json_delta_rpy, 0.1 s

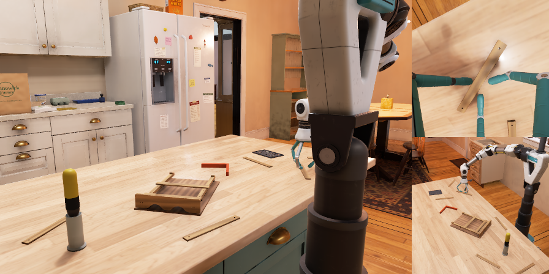R 407 -633 1, 0 0 -100, 80 60 0, 37, tips 0 -25 167, 22 13 168, -21 13 168. Base. Camera -252 648 446, 69 -69 -20, -71 -70 -1

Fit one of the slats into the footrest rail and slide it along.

{"arm": {"position": {"x": 0.2, "y": 0.3, "z": -2.5}, "rotation": {"roll": 0.1, "pitch": 0.1, "yaw": 0.0}}}
